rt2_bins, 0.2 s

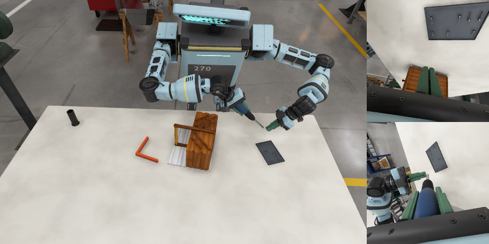R 411 154 1021, 0 71 -71, 0 -71 -71, 34. L 411 300 905, 0 -61 -80, 100 0 0, 2. Base. Camera 1283 -98 1823, -70 -4 -71, -5 100 0

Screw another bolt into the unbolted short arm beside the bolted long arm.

0 127 128 128 128 128 128 254 128 128 128 128 128 128 255 128 128 128
